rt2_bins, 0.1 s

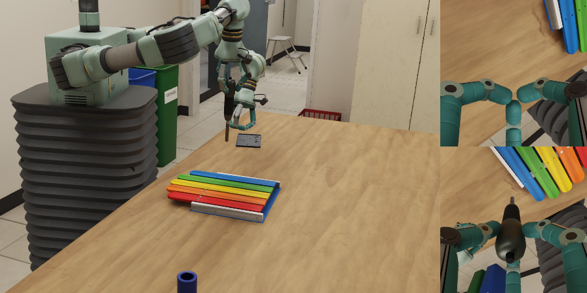R 477 -59 1070, -4 12 -99, -99 -16 2, 28, tips 0 -25 144, 18 9 143, -18 10 143. L 490 123 875, -18 -40 -90, -9 -90 42, 7, tips 0 13 128, 10 -5 126, -9 -5 126. Base. Camera 622 -1565 1421, -10 94 -34, 99 12 2

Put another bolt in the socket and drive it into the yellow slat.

0 136 144 130 132 129 130 231 128 128 128 128 128 128 128 128 128 130 146 124 133 120 118 255 128 127 129 127 128 129 128 128 128 128 128 128
